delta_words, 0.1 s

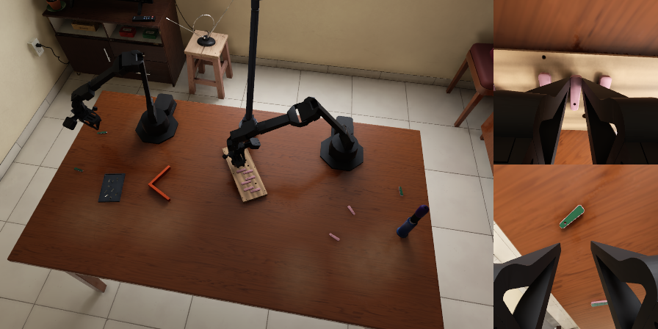R -760 1317 1095, 0 100 0, 87 0 -50, 34. L -62 1362 906, -1 100 0, -33 0 94, 12. Camera 1395, -1 83 55, 100 1 0

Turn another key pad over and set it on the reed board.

R tipaway 0 open 1 L right 1 down 2 close 10
